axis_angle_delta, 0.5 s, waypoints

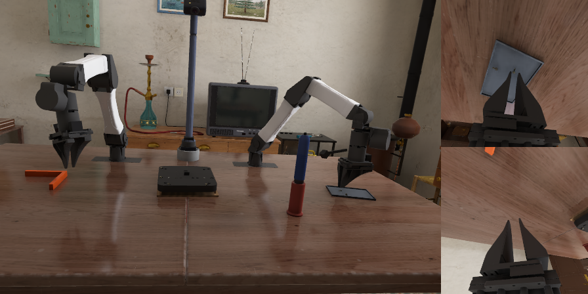R 472 -343 104, 22 19 -96, -68 74 -1, 18. L 366 549 31, 2 2 -100, -100 -2 -2, 13. Camera 1360 -9 386, -97 11 -23, 10 99 7

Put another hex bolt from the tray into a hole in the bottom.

right position: 0.0 0.0 0.0; rotation: -0.52 -0.85 -0.11 0.1
left position: -0.1 1.1 -0.2; rotation: -0.93 -0.36 0.00 8.6
